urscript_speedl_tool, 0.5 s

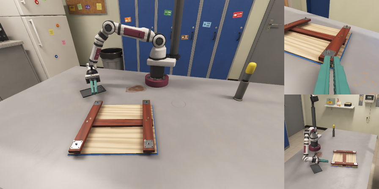R -274 368 637, 31 29 -91, -95 0 -32, 6. Camera 434, -1 52 85, 100 2 0

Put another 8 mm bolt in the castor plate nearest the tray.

speedl(in_tool([-0.012, 0.000, 0.007, -0.01, 0.02, 0.00]), a=5)
rq_move(255)
